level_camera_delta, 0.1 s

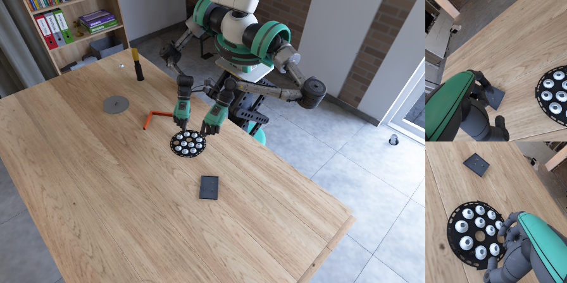R -118 952 932, 0 100 -1, -14 -1 -99, 26, tips 16 18 106, 17 75 107, 6 44 74, -10 41 66, -21 39 59. L 4 841 792, 0 100 -1, 61 0 80, 27, tips 17 -18 107, 16 -76 107, 6 -44 74, -10 -41 66, -21 -39 60. Base. Camera 1774, 1 75 66, 100 -1 0

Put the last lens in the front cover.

R494452504500500500501t500500500i499501500m500500500r500500500l500500500 L500500500t500500500i500500500m500500500r500500500l500500500 B500500500
